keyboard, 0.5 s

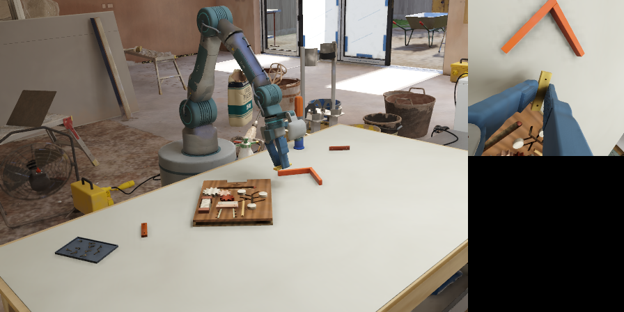R 146 636 1663, 19 96 -22, 60 -29 -74, 16. Base. Camera 713, -2 34 94, 100 5 0

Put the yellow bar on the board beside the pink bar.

> a70 f1 s92 e14 x4
